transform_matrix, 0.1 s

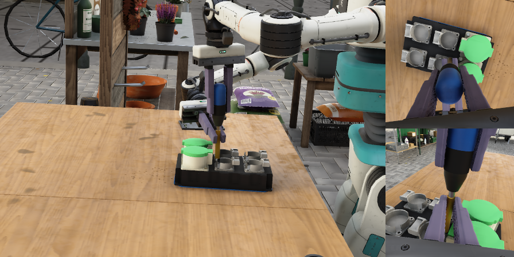R 445 149 874, -40 88 -27, 91 40 -5, 12. L 449 150 955, -7 0 -100, 88 47 -6, 36. Base. Camera 337 1789 1363, 10 -96 -27, -99 -12 6
right matrix: -0.059 0.915 -0.399 0.445 0.266 0.400 0.877 0.149 0.962 -0.054 -0.267 0.874; gripper: 0.012
left matrix: -0.473 0.879 -0.066 0.449 0.881 0.474 0.003 0.150 0.034 -0.056 -0.998 0.955; gripper: 0.036
base: 0.000 0.000 0.000

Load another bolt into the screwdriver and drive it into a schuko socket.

right matrix: -0.063 0.913 -0.404 0.445 0.270 0.405 0.873 0.151 0.961 -0.054 -0.272 0.874; gripper: 0.000
left matrix: -0.475 0.878 -0.062 0.448 0.880 0.475 -0.024 0.152 0.009 -0.066 -0.998 0.954; gripper: 0.026
